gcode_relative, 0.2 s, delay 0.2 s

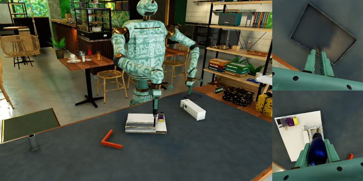R 565 -261 951, -1 -1 -100, 88 -48 0, 35. L 272 345 793, 0 1 -100, 48 -88 -1, 13. Base. Camera 1427 -906 1505, -79 47 -39, 51 86 0

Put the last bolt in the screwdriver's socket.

T1 G91 G1 X1.1 Y0.5 Z-2.8 A0.0 B0.0 C0.0 S24.3
T2 G91 G1 X3.0 Y1.9 Z-3.3 A0.0 B0.1 C-0.5 S13.0
